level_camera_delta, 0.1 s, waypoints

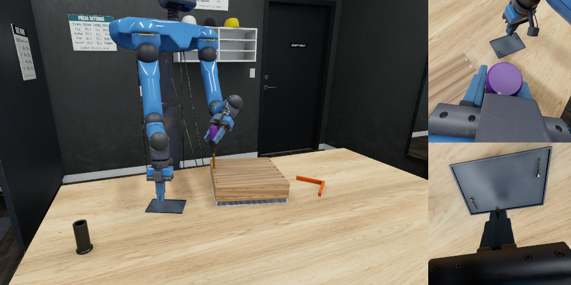R -212 500 881, -1 99 -17, 100 0 -5, 2. L -14 317 1067, -49 63 -60, -77 0 63, 41. Base. Camera 1317, 0 30 95, 100 1 0

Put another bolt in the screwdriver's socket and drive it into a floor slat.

R500501500500500500501 L500503500501500500490 B500500500
